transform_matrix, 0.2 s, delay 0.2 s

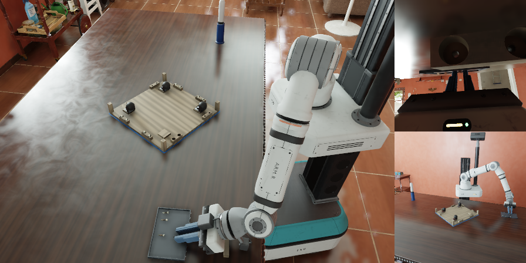R 583 416 18, 83 -23 -50, 27 96 0, 13. Base. Camera 612 829 776, -13 -72 -68, -99 17 0
matrix: -0.481 0.268 0.835 0.583 0.136 0.963 -0.231 0.416 -0.866 0.003 -0.500 0.018; gripper: 0.013
base: 0.000 0.000 0.000

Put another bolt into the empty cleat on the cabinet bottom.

matrix: -0.484 0.268 0.833 0.584 0.136 0.963 -0.231 0.416 -0.864 0.002 -0.503 0.017; gripper: 0.008
